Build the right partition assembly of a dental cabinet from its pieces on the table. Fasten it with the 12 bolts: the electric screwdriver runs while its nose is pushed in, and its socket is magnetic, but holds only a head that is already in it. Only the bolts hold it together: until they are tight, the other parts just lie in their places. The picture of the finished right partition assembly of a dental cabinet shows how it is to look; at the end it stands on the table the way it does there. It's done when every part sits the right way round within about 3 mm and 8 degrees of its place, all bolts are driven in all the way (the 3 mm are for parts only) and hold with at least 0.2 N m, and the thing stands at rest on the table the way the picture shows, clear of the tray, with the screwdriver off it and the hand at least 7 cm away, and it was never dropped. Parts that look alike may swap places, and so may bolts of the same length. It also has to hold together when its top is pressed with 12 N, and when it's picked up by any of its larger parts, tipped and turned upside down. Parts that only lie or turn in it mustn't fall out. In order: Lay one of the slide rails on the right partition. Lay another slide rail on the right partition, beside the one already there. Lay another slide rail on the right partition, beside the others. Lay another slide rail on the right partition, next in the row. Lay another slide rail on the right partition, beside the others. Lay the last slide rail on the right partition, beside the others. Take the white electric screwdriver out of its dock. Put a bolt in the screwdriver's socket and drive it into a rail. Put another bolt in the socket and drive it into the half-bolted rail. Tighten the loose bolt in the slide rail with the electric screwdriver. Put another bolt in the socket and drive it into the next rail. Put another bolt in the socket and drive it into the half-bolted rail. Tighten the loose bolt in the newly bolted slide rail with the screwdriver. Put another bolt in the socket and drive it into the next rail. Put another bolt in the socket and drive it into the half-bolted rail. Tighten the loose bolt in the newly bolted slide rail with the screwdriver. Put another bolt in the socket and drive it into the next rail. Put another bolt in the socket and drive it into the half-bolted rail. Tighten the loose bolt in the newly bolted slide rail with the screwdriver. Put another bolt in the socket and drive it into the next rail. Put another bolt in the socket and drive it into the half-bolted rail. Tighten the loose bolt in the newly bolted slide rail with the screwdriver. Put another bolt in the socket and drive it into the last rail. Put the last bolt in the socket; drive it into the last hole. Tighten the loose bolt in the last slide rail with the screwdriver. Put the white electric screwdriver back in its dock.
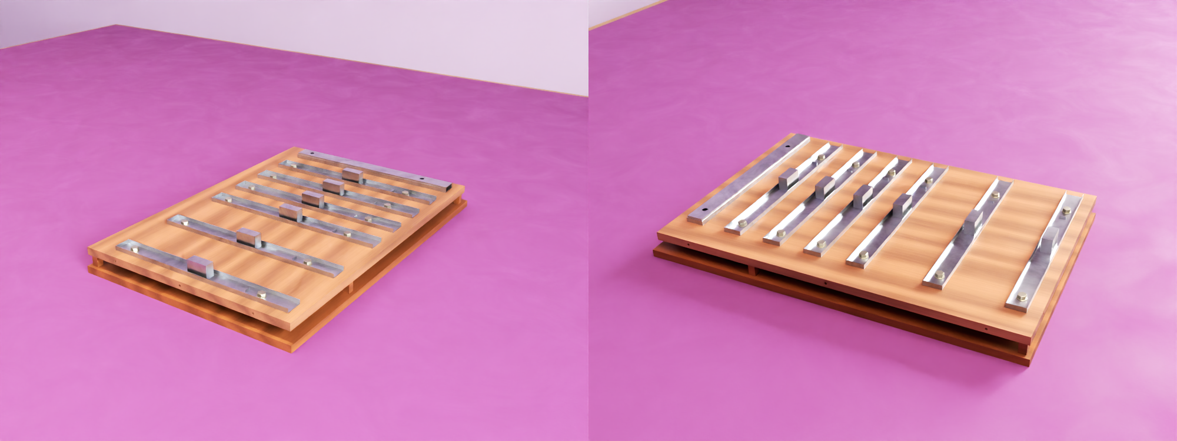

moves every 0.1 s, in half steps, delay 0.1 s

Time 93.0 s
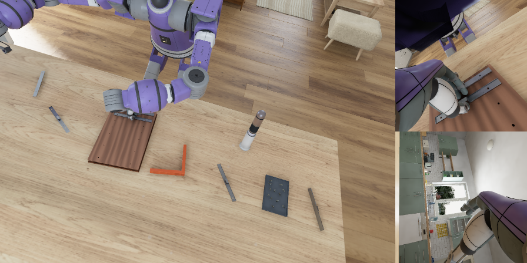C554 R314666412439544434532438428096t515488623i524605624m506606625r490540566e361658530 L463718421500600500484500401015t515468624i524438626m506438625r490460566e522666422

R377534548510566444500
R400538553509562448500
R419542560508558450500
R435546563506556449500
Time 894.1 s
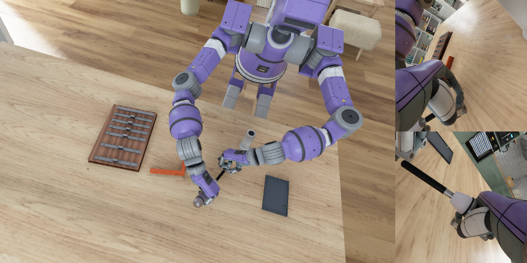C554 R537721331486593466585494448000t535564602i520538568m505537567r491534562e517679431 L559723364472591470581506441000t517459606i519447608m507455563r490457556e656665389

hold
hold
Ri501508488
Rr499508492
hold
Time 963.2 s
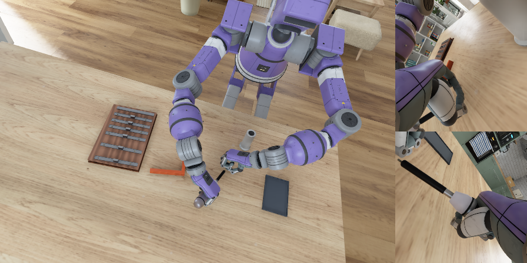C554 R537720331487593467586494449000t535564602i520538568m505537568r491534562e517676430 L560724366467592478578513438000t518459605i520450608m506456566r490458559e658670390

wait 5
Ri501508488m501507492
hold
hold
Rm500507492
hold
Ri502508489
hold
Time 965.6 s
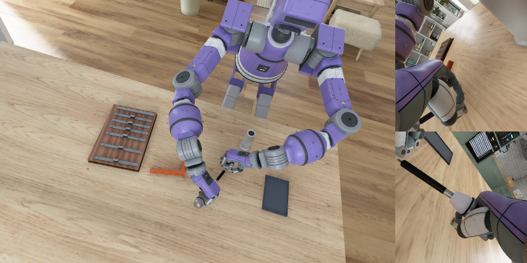C554 R537720331487593467586494449000t535564602i520538568m505537567r491534562e517676430 L560724366468592478578513439000t518459605i520450608m506456566r490458559e658669390

R492492493 L520482496503488491500t500498500i500501499m500500501r500500501
R483484494497502501500 L538468494503480491500t500501500i499497499m500501504r500501504
R465472497494506504500m500507492 L555460493506468489500t500505501i499493500m500500506r500501505
R446466505491512508500 L570464492507458485500t500506501i499492500m500500506r500501505
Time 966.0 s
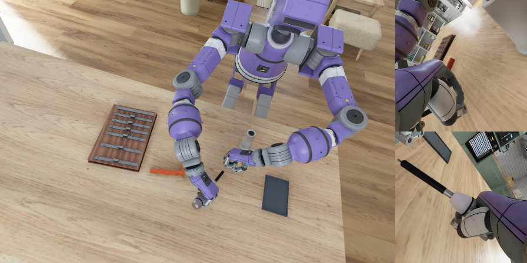C554 R533718329485592465585494447000t535564602i520538568m505537567r491534562e516675430 L569718365478595477587508452000t518460605i519447607m506457570r490459562e665660390

R433458512488514511500i500508489r500509494 L583470492508454484500m500500505r500501504e566430511
R422456521485516512500e441490546 L590478490509450486500m500500502
R413456528485520514500 L596480490508448490500m500500501
R410456529484520516500i501508489 L594476491509448492500
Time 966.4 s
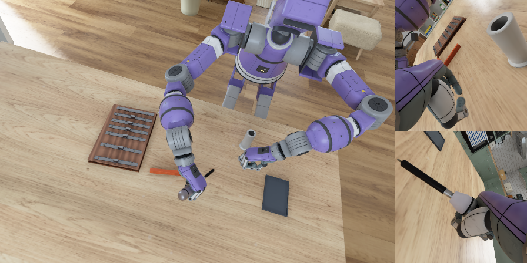C554 R518709332473587459579495439000t535564602i520538568m505537567r491534562e504673439 L586713363495597477598501483001t517465606i519441608m506456574r490460566e680647394

R408466529486520516500r499508493 L594474491510448495500
R405466526484520518500 L593468486509448499500
R406468530486522518500m501507491 L593464486509448503500e573480547
R408466537485522520500 L593464486509450505500
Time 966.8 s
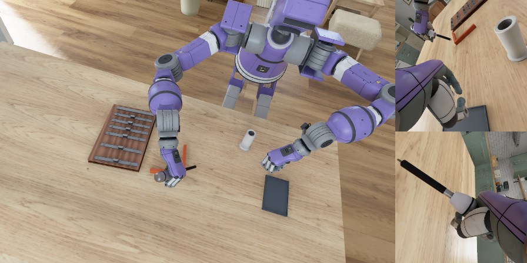C554 R497702338456578455569497428000t535564602i520538568m505537567r491534562e495671450 L606707361504599483598499521001t517465606i519441608m506456574r490460566e696642403

R409466540484522522500 L595464485509450505500
R412478538489522522500 L597468488511450506500
R413470534488524523500 L595464485510450508500
R413470539487526525500m500507492 L595464485510450508500
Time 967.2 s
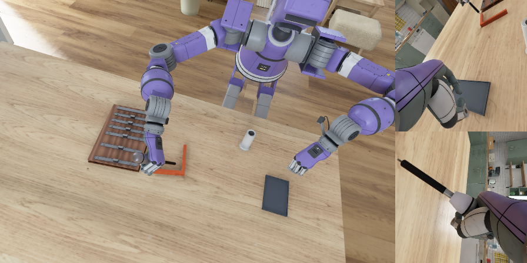C554 R477695346437564456556499417000t535564602i520538568m506537567r491534562e489670461 L627700358504600492583501556001t517465606i519441608m506456574r490460566e710642415

R413472539489526526500 L587468486509456505500
R412472538491526528500 L575472489507462504500
R412474538491528528500 L551482492506472502500
R409472540492530531500r499508493 L534488494504482501500
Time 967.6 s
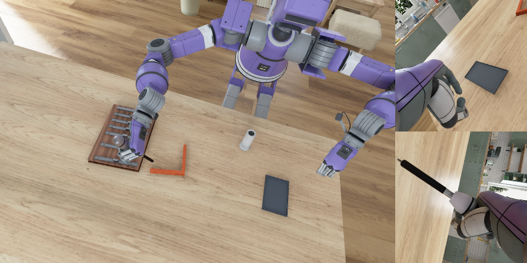C554 R454687356416543467537501407000t535564602i520538568m506537567r491534562e487670467 L646693356500600499560501580001t517465606i519441608m506456574r490460566e717644424

R410476536493530534500m499507492 L513494498502492501500
R407486534494532536500e498514499 L504498499
R419496528497530535500i502508489
R428502527498528531500
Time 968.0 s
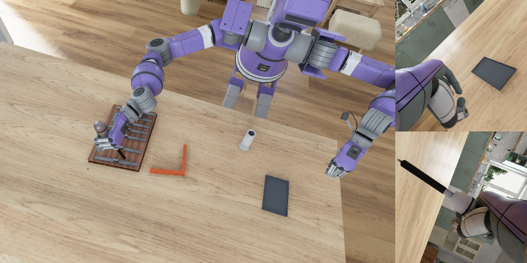C554 R436684363404522484517504402000t535564602i520538568m505537567r491534562e487674468 L647693356500600500557500582001t517465606i519441608m506456574r490460566e718646425

R445502520499522523500
R465508512501514515500m500507492
R485504506501508509500
L502500501
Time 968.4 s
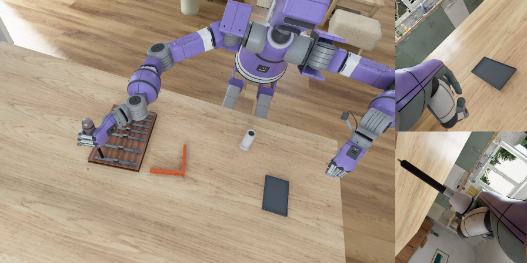C554 R426684367400506497503505400000t535564602i520538568m505537567r491534562e489676465 L647692355500600500557500582001t517465606i519441608m506456574r490460566e718646425

hold
hold
Ri501508489
hold
hold
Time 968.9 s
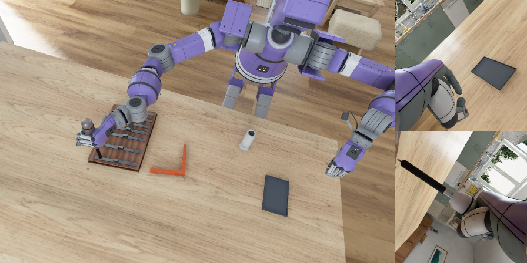C554 R426684367400505498502505400000t535564602i520538568m505537567r491534562e489676465 L647692356500600500557500582001t517465606i519441608m506456574r490460566e718646425

L500500500
hold
R500500500499500497500
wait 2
Ri500509490
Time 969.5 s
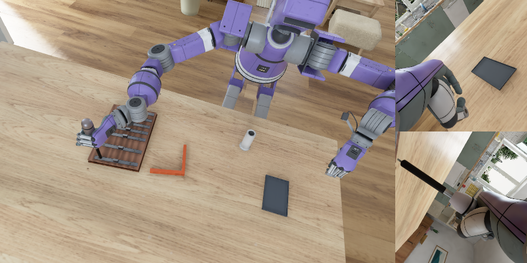C554 R426684367400506498502504400000t535564602i520538568m505537567r491534562e489676465 L647692355500600500557500582001t517465606i519441608m506456574r490460566e718646425

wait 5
Ri501508489m501507492
hold
Ri502508489
R497500503
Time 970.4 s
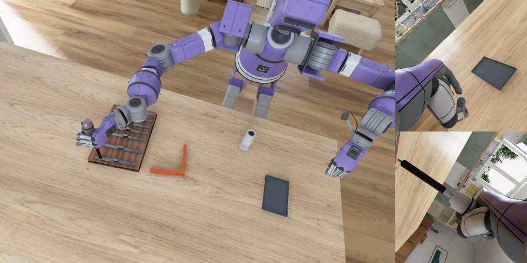C554 R426684367400506498502504400000t535564602i520538568m506537567r491534562e489676465 L647692355500600500557500582001t517465606i519441608m506456574r490460566e718646425

R489502507
R484506510
R485508508m500507493
R490506505
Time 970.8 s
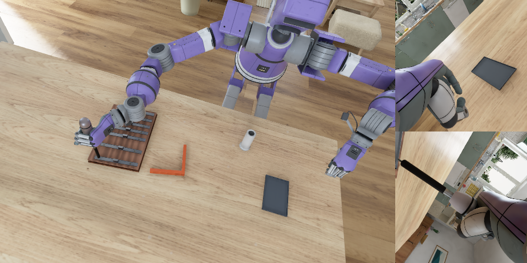C554 R423686369400506498502504400000t535564602i520538568m506537567r491534562e489677466 L647692356500600500557500582001t517465606i519441608m506456574r490460566e718646425

R496502501m499507493
hold
hold
Rm500507492
hold
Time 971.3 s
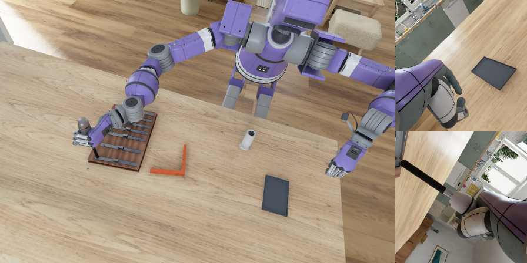C554 R422686369400506498502504400000t535564602i520538568m505537567r491534562e489677466 L647692355500600500557500582001t517465606i519441608m506456574r490460566e718646425

Ri501508489
hold
R502500501
R501502503
R501504503
hold
R502502501
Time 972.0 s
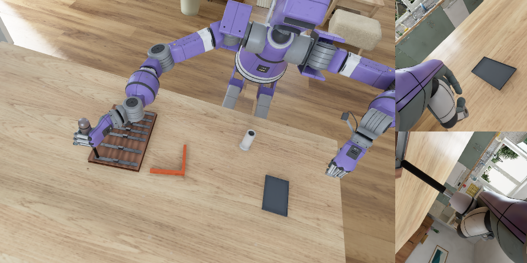C554 R423687369400506498502504400000t535564602i520538568m505537567r491534562e489677466 L647692355500600500557500582001t517465606i519441608m506456574r490460566e718646425

R499502502
R499502504i500508489
hold
R499500502
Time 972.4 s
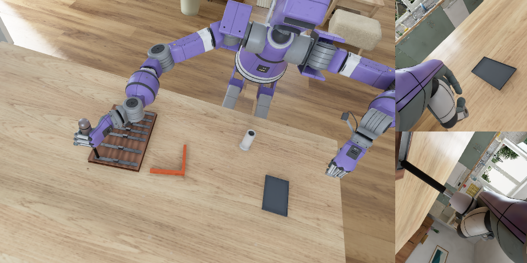C554 R422687370400506498502504400000t535564602i520538568m505537567r491534562e489677467 L647692355500600500557500582001t517465606i519441608m506456574r490460566e718646425

hold
R499500502
R502502501i501508489
hold
R500502500
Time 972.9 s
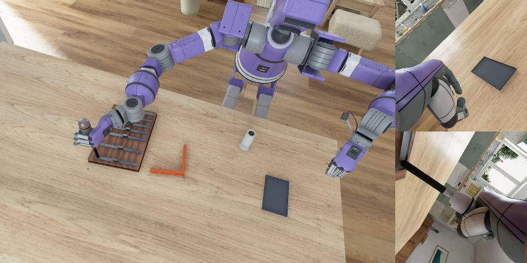C554 R422688370400506498502504400000t535564602i520538568m505537567r491534562e489677467 L647692356500600500557500582001t517465606i519441608m506456574r490460566e718646425

hold
R500498500
hold
hold
Ri502508489
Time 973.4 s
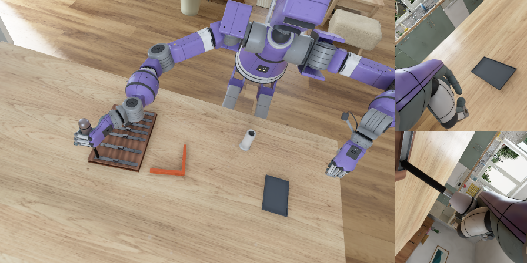C554 R422688370400506498502504400000t535564602i520538568m505537567r491534562e489677467 L647692356500600500557500582001t517465606i519441608m506456574r490460566e718646425

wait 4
R500502500
R497504501
R497506501
R497508501i501508489
R499510502
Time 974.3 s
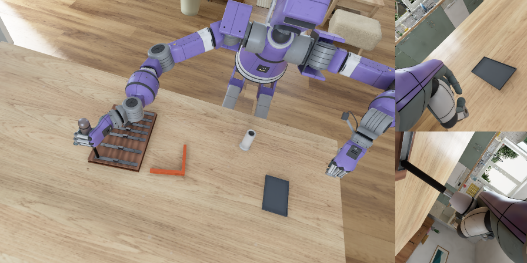C554 R422688370400506498502504400000t535564602i520538568m505537567r491534562e489677467 L647692356500600500557500582001t517465606i519441608m506456574r490460566e718646425

R500510500
hold
R500508500
hold
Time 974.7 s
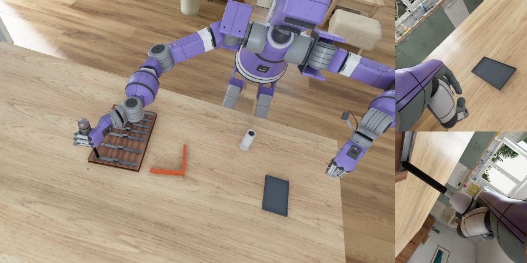C554 R422689370400507498502503400000t535564602i520538568m505537567r491534562e489678467 L647692356500600500557500582001t517465606i519441608m506456574r490460566e718646425

hold
R500508500
hold
hold
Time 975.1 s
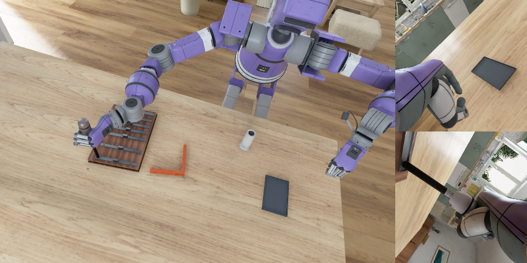C554 R422689370400507498502503400000t535564602i520538568m505537567r491534562e489678467 L647692356500600500557500582001t517465606i519441608m506456574r490460566e718646425

R500510500
Rr500508494
Ri500508490
hold
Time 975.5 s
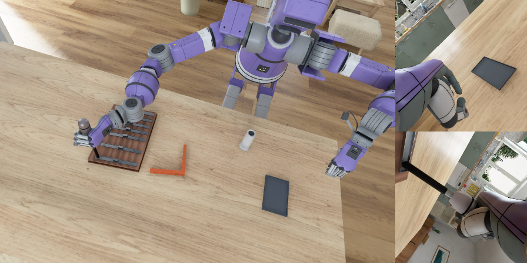C554 R422689370400507498502503400000t535564602i520538568m505537567r491534562e489678467 L647692356500600500557500582001t517465606i519441608m506456574r490460566e718646425

Rm500507491
hold
Ri501508489
hold
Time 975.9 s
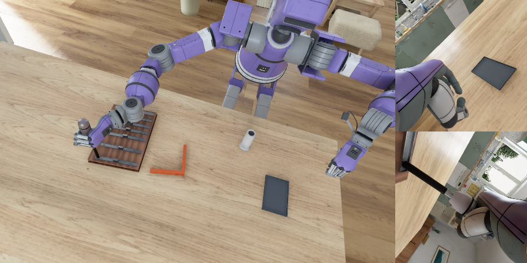C554 R422689370400507498502503400000t535564602i519538568m505537567r491534562e489678467 L647692356500600500557500582001t517465606i519441608m506456574r490460566e718646425

Rr499508493
hold
R500508500
hold
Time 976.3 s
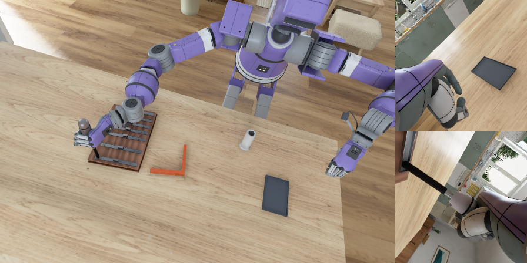C554 R422689370400507498502503400000t535564602i520538568m505537567r491534562e489678467 L647692356500600500557500582001t517465606i519441608m506456574r490460566e718646425

Ri502508489m500507492
hold
hold
hold
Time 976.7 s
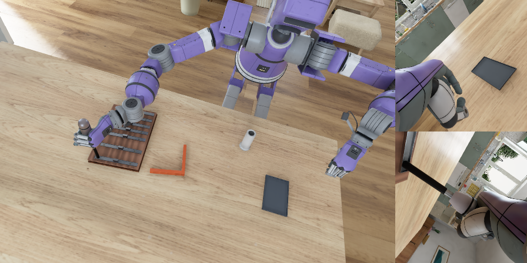C554 R422689370400507498502503400000t535564602i520538568m505537567r491534562e489678467 L647692356500600500557500582001t517465606i519441608m506456574r490460566e718646425

hold
hold
hold
hold
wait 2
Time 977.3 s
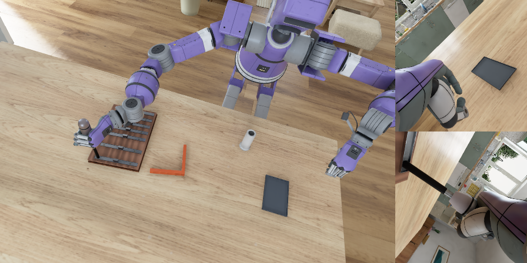C554 R422689370400507498502503400000t535564602i520538568m505537567r491534562e489678467 L647692356500600500557500582001t517465606i519441608m506456574r490460566e718646425

Ri501508489
hold
hold
R500508500
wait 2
R500508500
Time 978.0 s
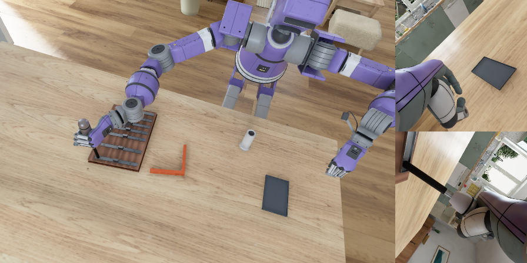C554 R422689370400507498502503400000t535564602i520538568m505537567r491534562e489678467 L647692356500600500557500582001t517465606i519441608m506456574r490460566e718646425

R500510500
hold
hold
hold
